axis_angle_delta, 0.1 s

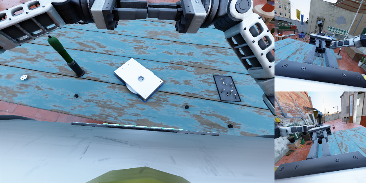R 421 -14 1074, 1 100 0, 100 -1 0, 13. L 421 12 1075, 0 -100 0, -100 0 0, 30. Base. Head 4 64. Camera 102 4 1225, 44 3 -90, 7 -100 0

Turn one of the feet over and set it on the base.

right position: 0.0 0.0 0.0; gripper: 0.0
left position: 0.0 0.0 0.0; rotation: 0.05 0.00 -1.00 0.2; gripper: 2.7
base: 0.0 0.0 0.0
